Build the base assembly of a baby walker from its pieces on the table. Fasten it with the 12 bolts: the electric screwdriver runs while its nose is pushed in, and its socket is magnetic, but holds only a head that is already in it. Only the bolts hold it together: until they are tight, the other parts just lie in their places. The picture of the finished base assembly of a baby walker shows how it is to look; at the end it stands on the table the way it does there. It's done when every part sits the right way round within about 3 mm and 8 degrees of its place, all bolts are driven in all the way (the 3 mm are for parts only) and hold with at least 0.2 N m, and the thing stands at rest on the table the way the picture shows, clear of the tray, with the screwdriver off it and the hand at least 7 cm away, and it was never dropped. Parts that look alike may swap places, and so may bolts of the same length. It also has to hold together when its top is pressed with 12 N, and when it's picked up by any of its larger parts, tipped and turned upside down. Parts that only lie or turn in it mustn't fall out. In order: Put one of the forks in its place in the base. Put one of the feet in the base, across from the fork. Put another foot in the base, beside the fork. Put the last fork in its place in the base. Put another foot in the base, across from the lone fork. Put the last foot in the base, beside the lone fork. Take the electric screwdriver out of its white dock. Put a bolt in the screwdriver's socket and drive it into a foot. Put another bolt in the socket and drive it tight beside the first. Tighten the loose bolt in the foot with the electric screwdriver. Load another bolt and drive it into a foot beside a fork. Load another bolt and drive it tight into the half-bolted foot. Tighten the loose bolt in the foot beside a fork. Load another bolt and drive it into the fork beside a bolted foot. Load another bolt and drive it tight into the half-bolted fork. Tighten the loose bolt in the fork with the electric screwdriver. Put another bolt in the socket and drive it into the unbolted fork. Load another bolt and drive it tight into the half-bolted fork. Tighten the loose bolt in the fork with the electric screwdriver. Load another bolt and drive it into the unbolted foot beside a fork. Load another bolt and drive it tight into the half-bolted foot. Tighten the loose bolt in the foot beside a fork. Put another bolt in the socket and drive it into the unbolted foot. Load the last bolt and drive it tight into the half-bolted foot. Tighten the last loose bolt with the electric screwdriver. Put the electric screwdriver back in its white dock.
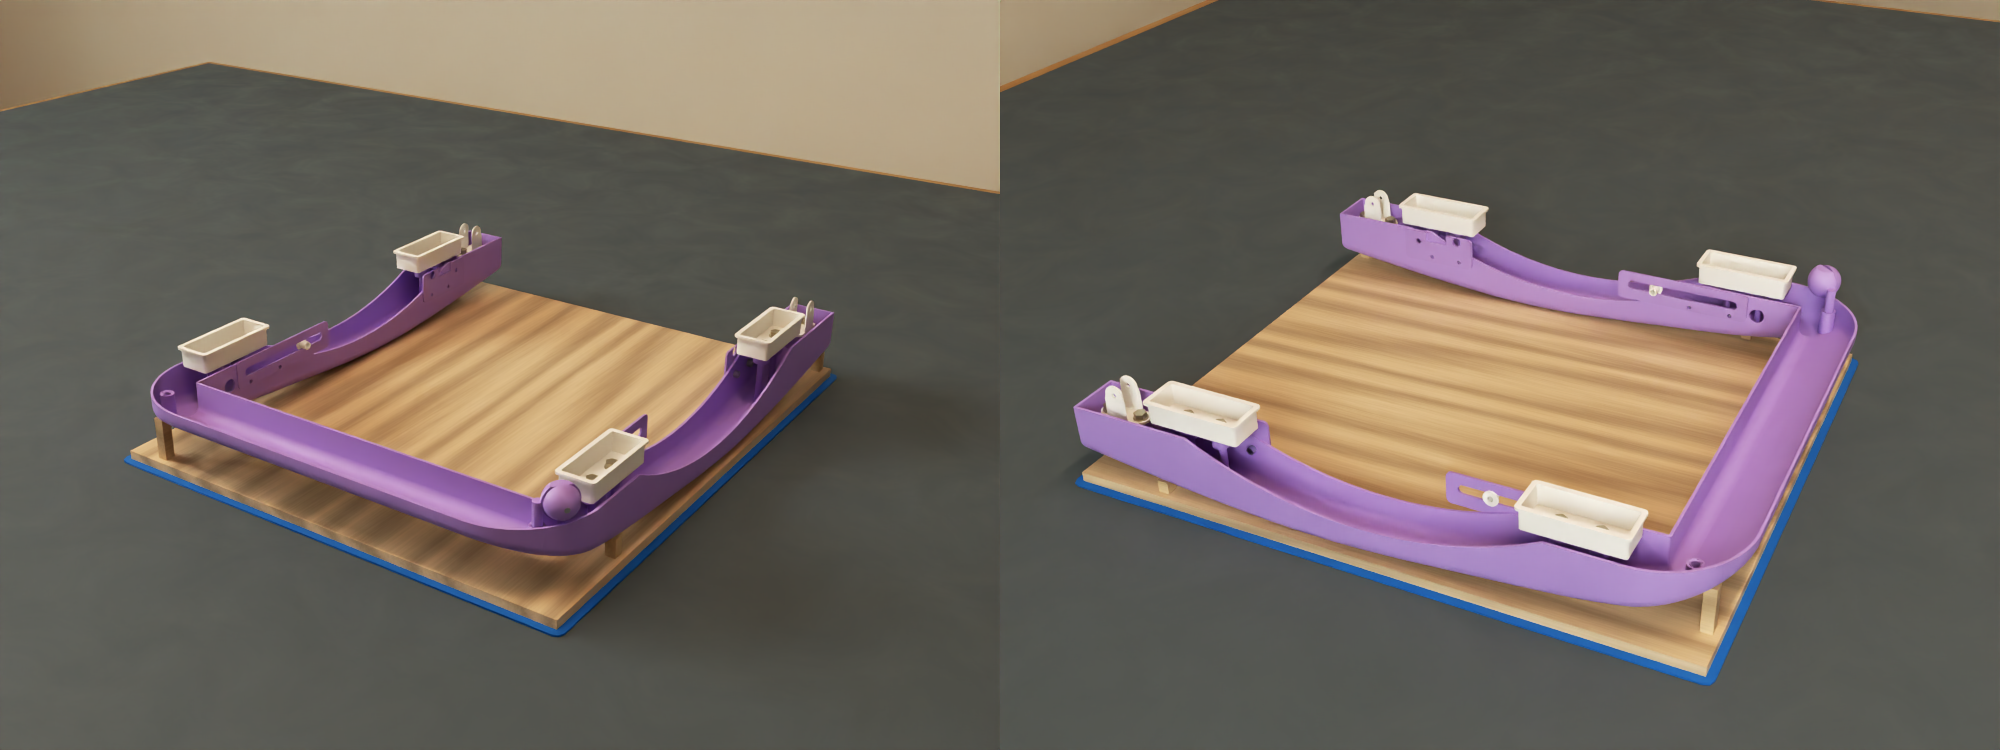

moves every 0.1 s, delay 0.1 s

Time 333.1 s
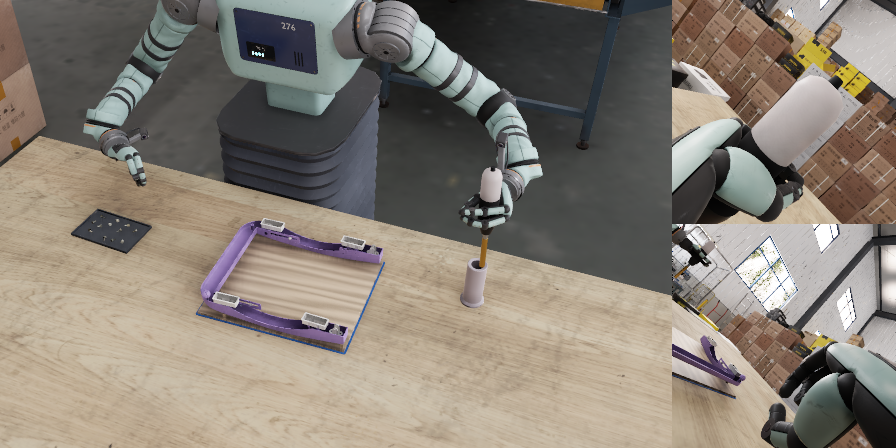C540 R398753585541571443531430435002t515529591i515550592m506537562e379742695 L559713514408500460460500592000t512468602i517463603m503464601e590728625

hold
hold
hold
hold
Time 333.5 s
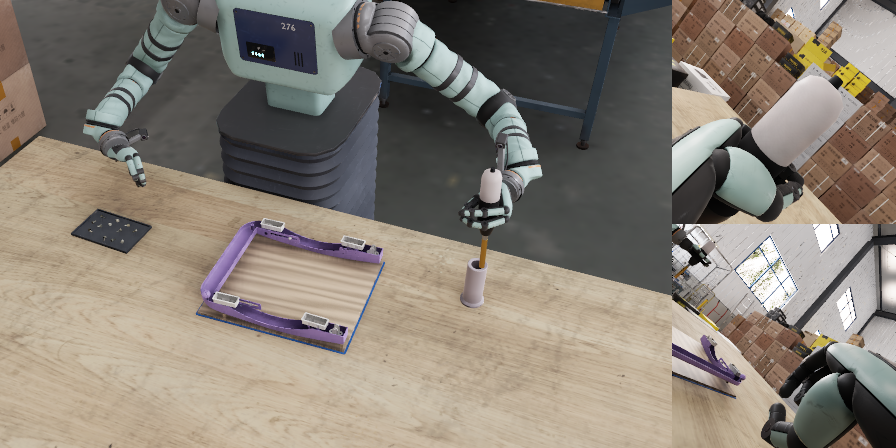C540 R398753585541571443531430435002t515529591i515550592m506537562e379742695 L558713513408500460460500592000t512468602i517463603m503464601e590728625

hold
hold
hold
hold
hold
hold
hold
hold
hold
hold
hold
hold
Lt508485494
hold
hold
Li498522485
hold
hold
hold
hold
hold
hold
hold
hold
hold
hold
hold
hold
hold
hold
Lt507485495
hold
hold
Lt507484494
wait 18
R498499500501500501500 L496497501500501499500
R495499499502500502500 L491497501500503499500
